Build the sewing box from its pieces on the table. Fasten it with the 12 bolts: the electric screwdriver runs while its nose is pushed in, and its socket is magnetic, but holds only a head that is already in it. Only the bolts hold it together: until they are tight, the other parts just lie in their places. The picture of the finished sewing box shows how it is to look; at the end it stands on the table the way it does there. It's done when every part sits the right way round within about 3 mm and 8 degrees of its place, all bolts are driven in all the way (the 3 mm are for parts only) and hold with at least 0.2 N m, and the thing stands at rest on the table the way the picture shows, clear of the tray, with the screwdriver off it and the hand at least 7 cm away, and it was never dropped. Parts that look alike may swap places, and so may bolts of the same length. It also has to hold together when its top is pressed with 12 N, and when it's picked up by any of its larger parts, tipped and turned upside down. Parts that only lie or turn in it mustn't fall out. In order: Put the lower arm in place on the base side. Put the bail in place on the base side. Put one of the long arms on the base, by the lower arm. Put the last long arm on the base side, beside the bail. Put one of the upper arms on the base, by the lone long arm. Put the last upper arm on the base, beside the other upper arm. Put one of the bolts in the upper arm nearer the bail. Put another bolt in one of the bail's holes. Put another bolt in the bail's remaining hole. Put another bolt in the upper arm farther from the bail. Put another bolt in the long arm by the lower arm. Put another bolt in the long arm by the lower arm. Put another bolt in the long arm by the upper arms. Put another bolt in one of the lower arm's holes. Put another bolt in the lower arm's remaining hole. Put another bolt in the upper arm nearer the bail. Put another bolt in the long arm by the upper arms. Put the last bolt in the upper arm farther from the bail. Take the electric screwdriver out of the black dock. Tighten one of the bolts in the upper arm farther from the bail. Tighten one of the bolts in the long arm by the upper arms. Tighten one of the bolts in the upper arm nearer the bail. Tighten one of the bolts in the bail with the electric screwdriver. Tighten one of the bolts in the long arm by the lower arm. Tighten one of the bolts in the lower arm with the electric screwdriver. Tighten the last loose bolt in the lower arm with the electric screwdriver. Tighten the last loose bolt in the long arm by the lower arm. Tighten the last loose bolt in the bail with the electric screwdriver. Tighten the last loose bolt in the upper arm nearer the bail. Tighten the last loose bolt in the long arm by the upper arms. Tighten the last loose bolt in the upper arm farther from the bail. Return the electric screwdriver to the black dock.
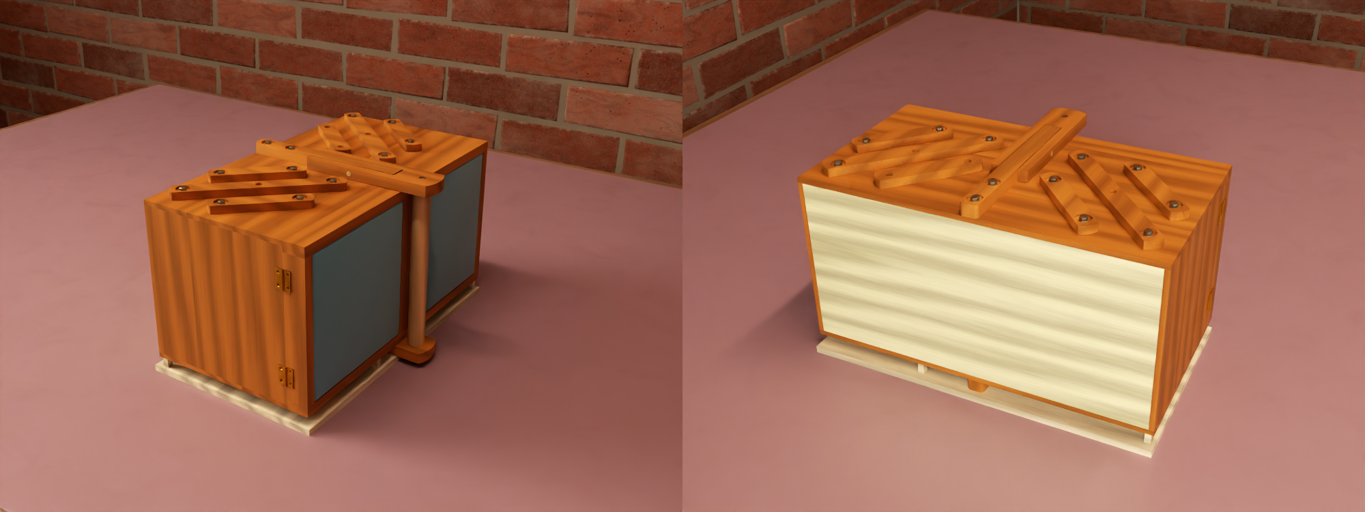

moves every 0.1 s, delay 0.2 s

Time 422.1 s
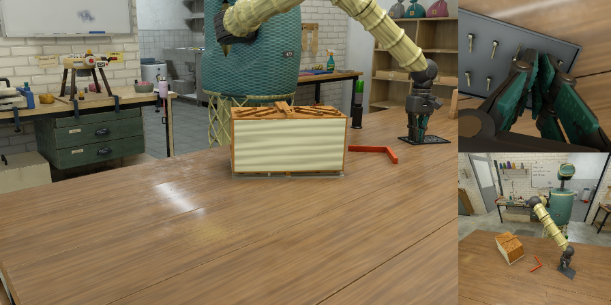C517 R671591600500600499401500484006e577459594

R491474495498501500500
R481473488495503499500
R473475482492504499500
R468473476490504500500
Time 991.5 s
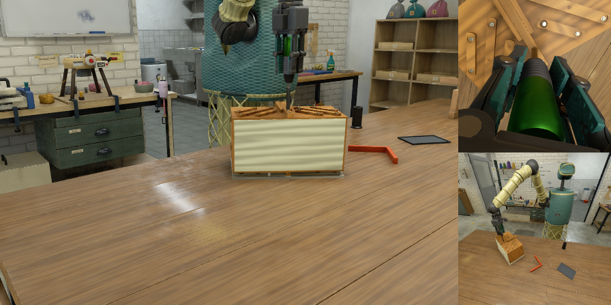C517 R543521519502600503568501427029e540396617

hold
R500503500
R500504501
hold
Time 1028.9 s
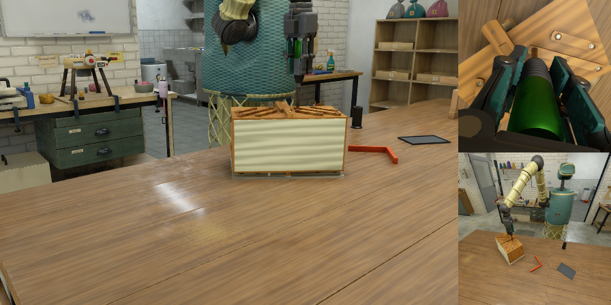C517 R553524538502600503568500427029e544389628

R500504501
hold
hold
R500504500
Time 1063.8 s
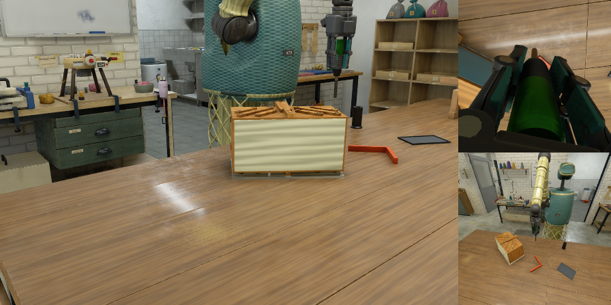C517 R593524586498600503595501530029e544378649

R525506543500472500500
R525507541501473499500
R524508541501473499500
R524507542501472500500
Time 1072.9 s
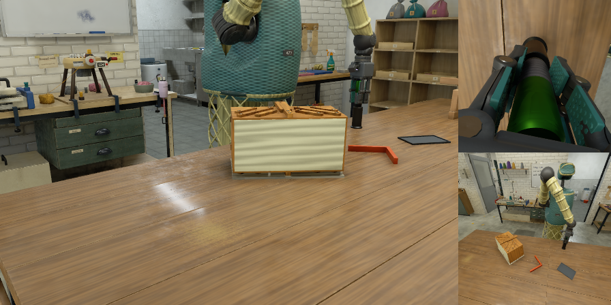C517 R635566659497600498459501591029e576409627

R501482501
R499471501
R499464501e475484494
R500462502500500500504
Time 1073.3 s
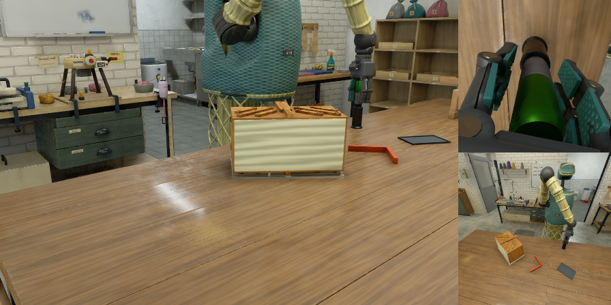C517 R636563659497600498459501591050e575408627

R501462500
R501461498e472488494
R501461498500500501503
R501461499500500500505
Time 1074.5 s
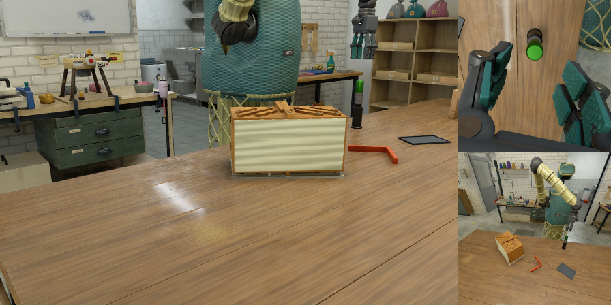C517 R635521659498600498459501591059e547393624

R500500500
hold
hold
hold
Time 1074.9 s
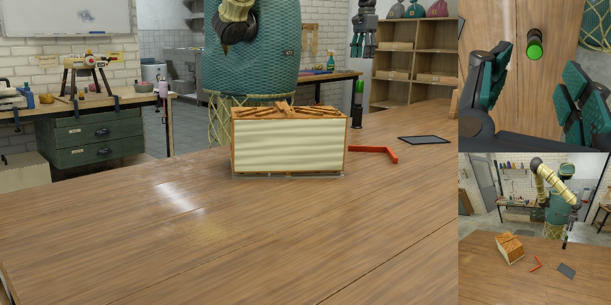C517 R635521658497600498459501591059e546392624

hold
hold
hold
hold
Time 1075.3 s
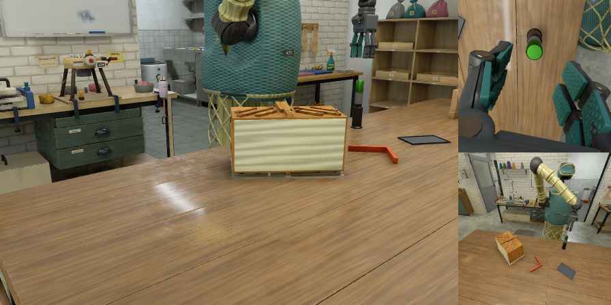C517 R635521659497600498459501591059e546392624

hold
hold
hold
hold
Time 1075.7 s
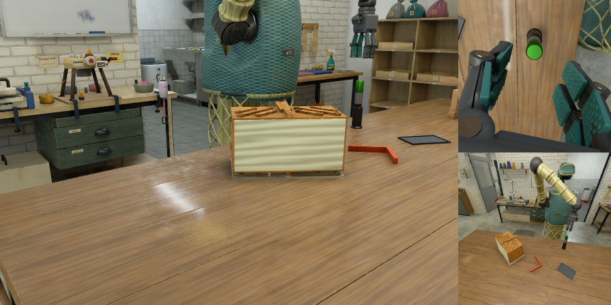C517 R635521659497600498459501591059e546392624

done
